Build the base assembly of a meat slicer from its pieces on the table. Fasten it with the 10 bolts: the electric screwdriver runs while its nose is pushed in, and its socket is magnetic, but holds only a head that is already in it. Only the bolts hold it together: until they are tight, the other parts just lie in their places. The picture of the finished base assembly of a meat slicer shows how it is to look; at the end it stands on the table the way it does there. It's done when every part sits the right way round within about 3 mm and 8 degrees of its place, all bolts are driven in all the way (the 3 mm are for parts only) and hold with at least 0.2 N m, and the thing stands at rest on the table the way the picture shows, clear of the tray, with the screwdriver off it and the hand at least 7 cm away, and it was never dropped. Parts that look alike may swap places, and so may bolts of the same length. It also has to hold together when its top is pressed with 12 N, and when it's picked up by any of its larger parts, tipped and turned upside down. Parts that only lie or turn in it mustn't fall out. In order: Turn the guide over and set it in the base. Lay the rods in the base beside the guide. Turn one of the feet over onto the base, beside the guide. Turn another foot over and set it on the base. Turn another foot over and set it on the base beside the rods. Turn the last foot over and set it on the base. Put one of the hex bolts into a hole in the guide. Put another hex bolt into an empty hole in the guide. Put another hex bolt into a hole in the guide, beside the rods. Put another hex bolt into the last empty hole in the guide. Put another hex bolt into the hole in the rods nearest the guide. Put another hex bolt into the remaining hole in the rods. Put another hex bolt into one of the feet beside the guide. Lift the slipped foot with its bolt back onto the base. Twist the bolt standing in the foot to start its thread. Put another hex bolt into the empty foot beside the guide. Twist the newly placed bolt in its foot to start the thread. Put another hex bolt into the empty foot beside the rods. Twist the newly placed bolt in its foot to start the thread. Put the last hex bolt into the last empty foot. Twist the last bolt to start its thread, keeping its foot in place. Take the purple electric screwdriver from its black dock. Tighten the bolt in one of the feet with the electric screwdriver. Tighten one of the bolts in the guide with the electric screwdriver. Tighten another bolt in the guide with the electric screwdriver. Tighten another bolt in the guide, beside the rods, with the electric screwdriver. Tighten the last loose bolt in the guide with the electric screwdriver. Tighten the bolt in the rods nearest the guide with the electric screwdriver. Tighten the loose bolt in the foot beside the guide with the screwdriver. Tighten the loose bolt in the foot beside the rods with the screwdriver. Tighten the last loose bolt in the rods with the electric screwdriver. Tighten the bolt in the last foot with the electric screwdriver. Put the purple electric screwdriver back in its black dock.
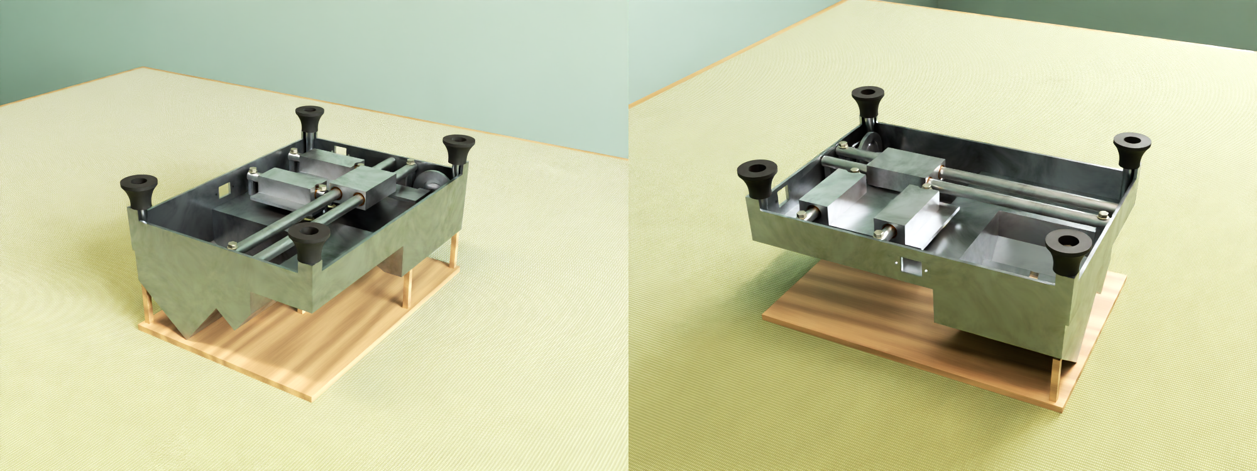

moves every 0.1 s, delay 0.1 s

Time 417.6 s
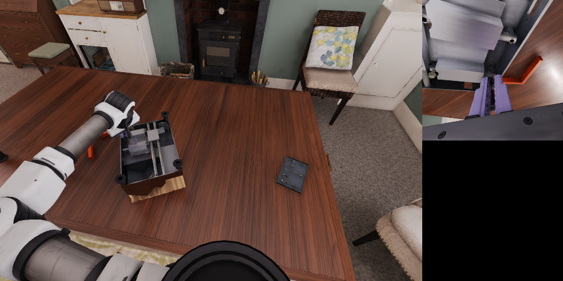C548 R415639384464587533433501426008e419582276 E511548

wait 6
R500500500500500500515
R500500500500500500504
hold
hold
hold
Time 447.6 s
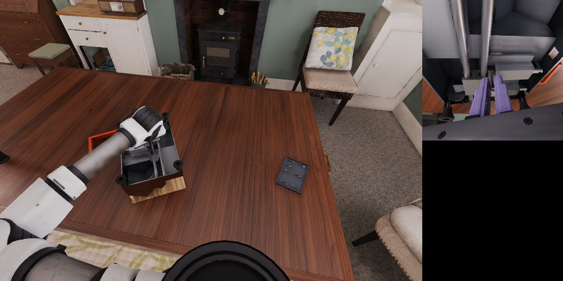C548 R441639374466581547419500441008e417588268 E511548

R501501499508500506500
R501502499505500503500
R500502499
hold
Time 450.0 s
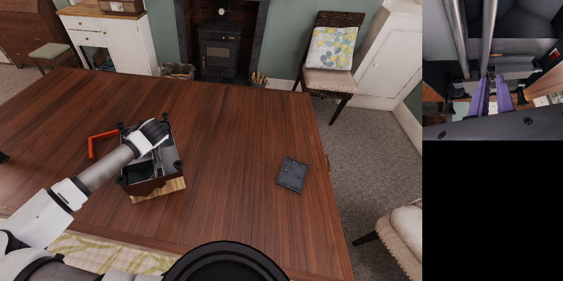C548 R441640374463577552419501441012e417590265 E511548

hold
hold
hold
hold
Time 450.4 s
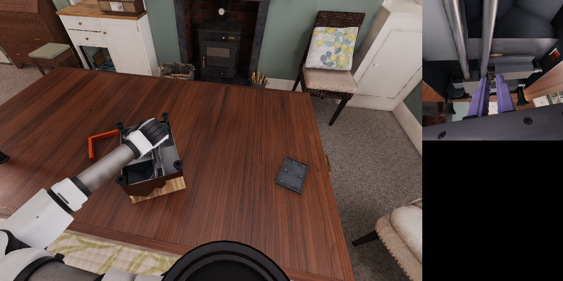C548 R441640374463577552419501441012e417590265 E511548

hold
hold
hold
hold
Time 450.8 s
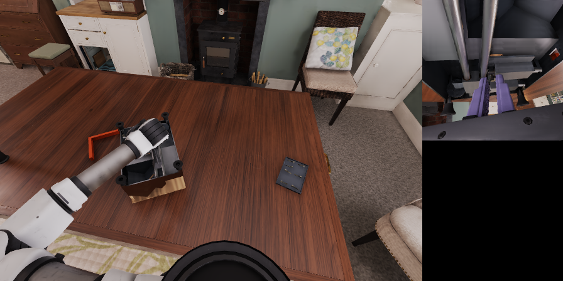C548 R441640374463577552419501441012e417590265 E511548

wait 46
R501497499
R503493498
R507489495499499500500e500497502
R514489493496498498500
R526492492492497496500
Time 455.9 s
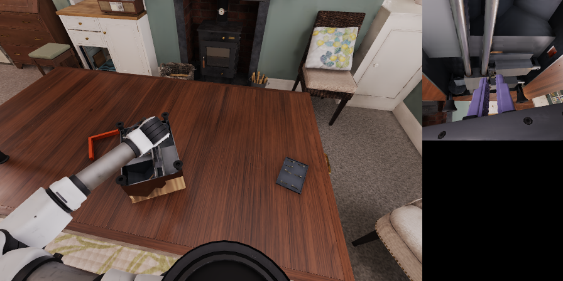C548 R443637372462577551420500440012e417589267 E511548

R537496491488495493500
R546500490486494491500e511498538
R551503490484493490500
R554504491483493490500
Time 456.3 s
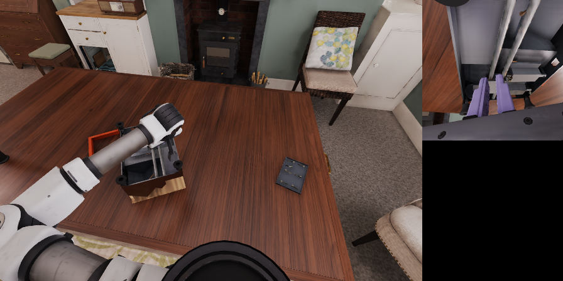C548 R460635368468589534424498435012e421587282 E511548

R554503491483494489500e519493543
R554502490484494489500e519485539
R554500490484494488500e520482536
R554501491484494488500
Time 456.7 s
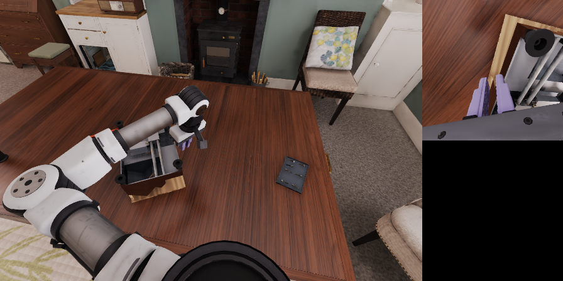C548 R483634364481598508430493429012e429580299 E511548

R553503492485494487500
R553506493485494487500e523503527
R553509492485495487500
R552513492486495487500e523513522
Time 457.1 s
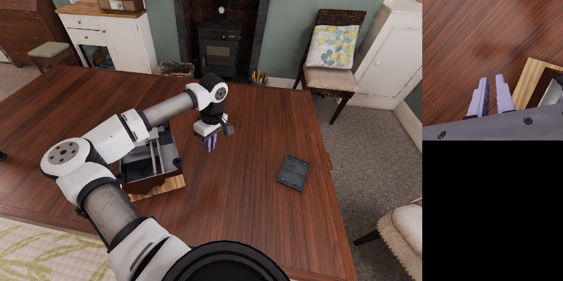C548 R506636361499599485435488425012e439582311 E511548

R551518491487495487500
R549518492488495487500
R549519491488496487500
R549520491488496487500
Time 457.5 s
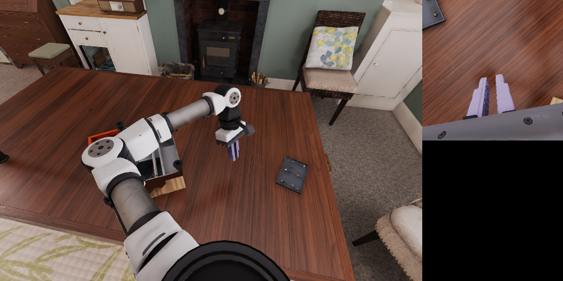C548 R527644358519592467438486423012e449594318 E511548

R549520492488496487500
R549520493489496486500
R549519493489496486500
R549518492490497486500
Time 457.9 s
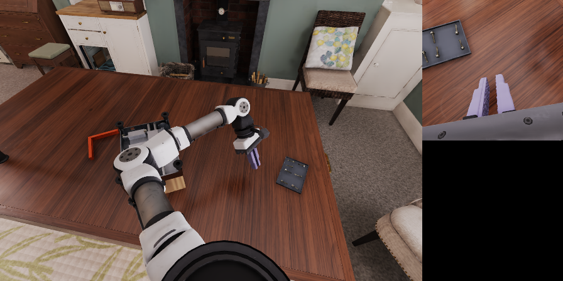C548 R549653354539580453439484422012e460608321 E511548

R548517493490497486500
R545516494491497486500
R538514496493497488500
R526509497496498492500
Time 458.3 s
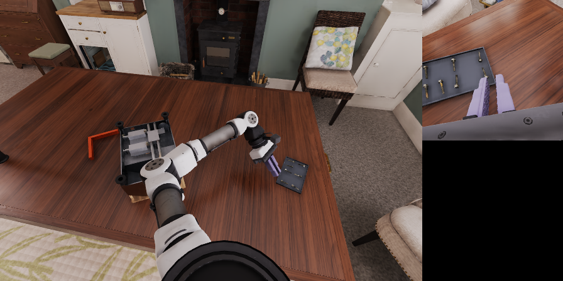C548 R570661351556561444439485422012e471619322 E511548

R514505498498498496500
R506502499499499498500
hold
hold
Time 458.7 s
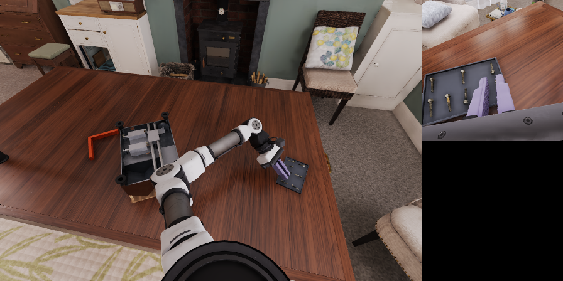C548 R574662351560557444440486422012e473622321 E511548

hold
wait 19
R502501498
R505502496
R509504492
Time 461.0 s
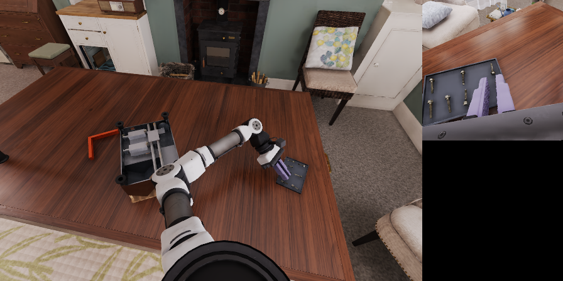C548 R575662350560557444439486422012e474622321 E511548

R511506489500499500500
R511507489
R509506491
R507505494
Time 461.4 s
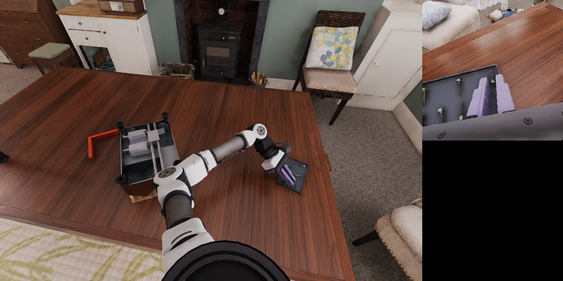C548 R580665346560557444440486421012e475624320 E511548

R505504496
R503504497
R502503498
R501502499
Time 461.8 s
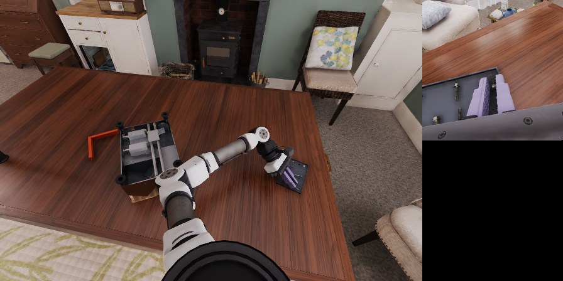C548 R581666344560557444440486421012e475625320 E511548

R501501500
R501501500500500500488
hold
hold
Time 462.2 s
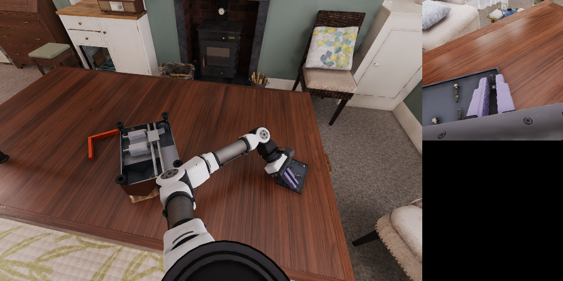C548 R581667344560557444440486421008e476625320 E511548

hold
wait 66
R500498500
R499496501
R495491501500500501500
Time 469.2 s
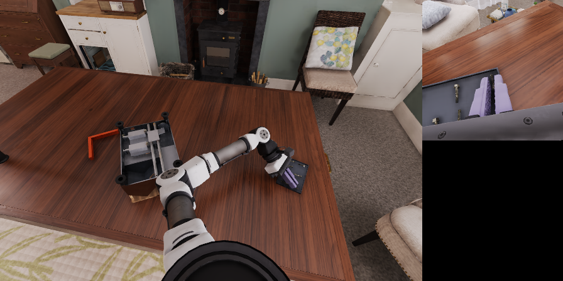C548 R581666345560557444440486421008e475625320 E511548

R489486501501500502500
R478484503502499503500
R466484506503499505500
R457484507504500507500
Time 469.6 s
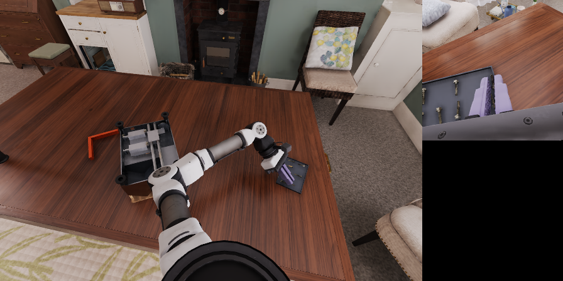C548 R572660346558562447442486420008e468621319 E511548

R454483508505500508500
R452483507505500508500
R450482507505500507500
R450482506505500507500
